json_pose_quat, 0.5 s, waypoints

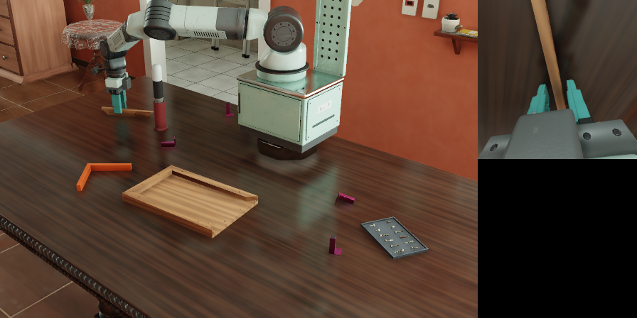R 175 -624 28, 0 0 -100, 88 47 0, 31. Camera 1365 983 815, -67 -58 -46, -65 76 0
{"arm": {"position": [0.175, -0.624, 0.028], "rotation": [0.002, -0.514, -0.858, -0.001], "gripper": 0.031}}

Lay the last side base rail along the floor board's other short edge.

{"arm": {"position": [0.176, -0.624, 0.026], "rotation": [0.001, -0.514, -0.858, 0.003], "gripper": 0.020}}
